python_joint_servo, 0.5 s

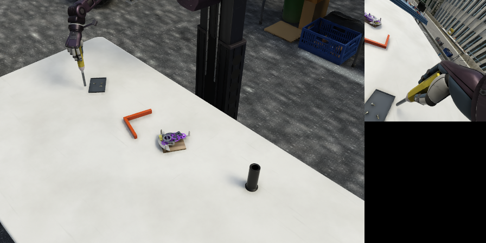R joints 56 45 -67 76 88 -45 -28, 577 -167 185, 3 9 -100, 68 73 9, 21, tips 13 12 104, 20 45 105, 5 47 105, -8 36 47, -18 35 42. Torso joints 769. Base. Camera 1091 1340 1164, -44 -61 -66, -81 58 1
arm.servo_j([0.986, 0.779, -1.175, 1.333, 1.537, -0.779, -0.480])
arm.gripper.move(0.021)
arm.move_thumb(0.013, 0.012, 0.104)
arm.move_index(0.020, 0.045, 0.105)
arm.move_middle(0.005, 0.047, 0.105)
arm.move_ring(-0.008, 0.036, 0.047)
arm.move_little(-0.018, 0.035, 0.042)
torso.move(0.769)
base.move(0.000, 0.000, 0.000)

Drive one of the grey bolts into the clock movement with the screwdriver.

arm.servo_j([0.988, 0.780, -1.175, 1.336, 1.536, -0.781, -0.478])
arm.gripper.move(0.006)
arm.move_thumb(0.013, 0.024, 0.103)
arm.move_index(0.019, 0.039, 0.103)
arm.move_middle(0.005, 0.039, 0.101)
arm.move_little(-0.018, 0.034, 0.043)
